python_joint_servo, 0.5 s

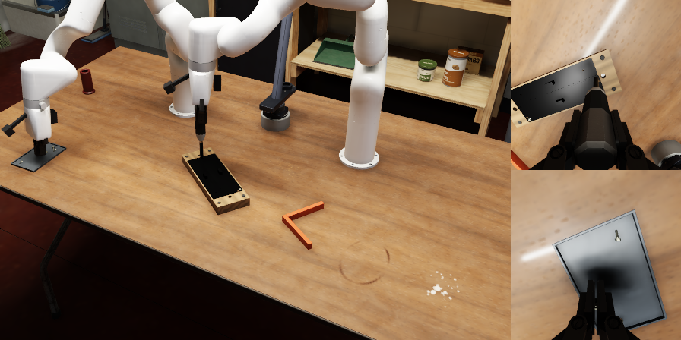R joints -29 23 5 122 -2 25 -3, 547 -551 46, 15 -5 -99, -34 -94 0, 2. L joints 74 4 -18 120 2 52 -1, 328 -81 190, 4 -6 -100, -84 -55 0, 30. Camera 1548 773 1049, -71 -39 -58, -48 88 0
right.servo_j([-0.509, 0.407, 0.080, 2.136, -0.041, 0.443, -0.054])
right.gripper.move(0.002)
left.servo_j([1.299, 0.062, -0.310, 2.103, 0.026, 0.910, -0.014])
left.gripper.move(0.030)

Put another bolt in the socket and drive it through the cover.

right.gripper.move(0.000)
left.servo_j([1.296, 0.068, -0.309, 2.078, 0.029, 0.940, 0.027])
left.gripper.move(0.000)
